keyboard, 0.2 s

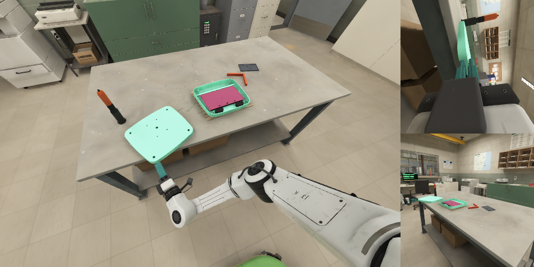R -189 604 223, -55 0 83, -1 -100 0, 9. Base. Head -20 56. Camera 1385, 0 83 56, 100 0 0

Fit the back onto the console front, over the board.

> a5 f9 w8
